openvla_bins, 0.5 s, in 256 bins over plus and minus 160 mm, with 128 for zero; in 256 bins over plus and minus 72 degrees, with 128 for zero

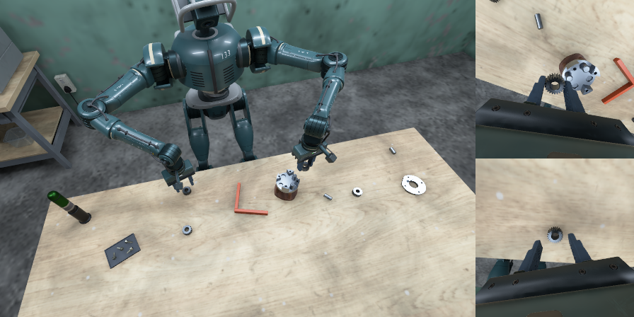R -218 111 991, 6 60 80, -87 43 -26, 52. L 255 26 919, 6 60 80, -91 36 -20, 36. Base. Camera 907, -5 -60 -80

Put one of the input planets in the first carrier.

128 128 128 128 128 128 120 107 145 132 128 127 126 3 128 128 128
